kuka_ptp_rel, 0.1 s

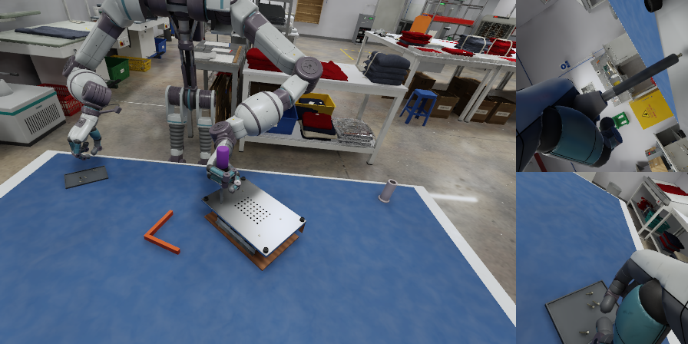R joints 10 44 -30 123 6 -81 64, 504 -265 835, 0 -1 -100, 94 -35 1, 0, tips 24 44 133, 27 73 136, 9 54 93. L joints 57 54 -84 101 -39 -65 27, 757 370 986, 65 75 -4, -76 65 -7, 0, tips 48 -74 129, 29 -47 86, 7 -47 84. Torso joints 567. Base. Camera 1327 406 1461, -80 2 -60, -5 99 10

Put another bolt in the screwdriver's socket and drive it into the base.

R: GRIP(0.3)
L: PTP_REL {A1 0.03, A2 0.00, A3 0.03, A4 -0.09, A5 0.02, A6 0.09, A7 0.02}
